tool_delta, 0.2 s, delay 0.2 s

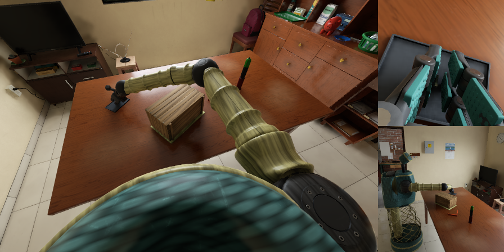R -517 642 690, -63 71 32, 46 0 89, 13. Base. Head -17 54. Camera 675, 0 81 59, 100 0 0

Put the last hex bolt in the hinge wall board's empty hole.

R500501498499500501493 B500500500
